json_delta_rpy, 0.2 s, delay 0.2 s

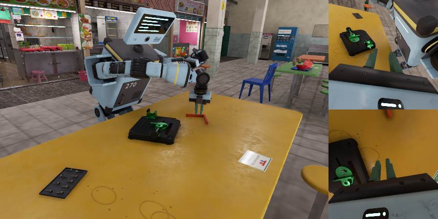R 630 -28 128, -6 15 -99, 91 42 0, 15. L 336 216 308, -30 -87 -38, -95 30 4, 33. Base. Camera 1120 -975 529, -57 74 -35, 78 62 3

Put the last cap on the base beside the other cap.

{"left": {"position": {"x": -9.0, "y": 39.3, "z": -10.7}, "rotation": {"roll": 0.9, "pitch": -15.6, "yaw": -9.4}, "grip": 0.37}}
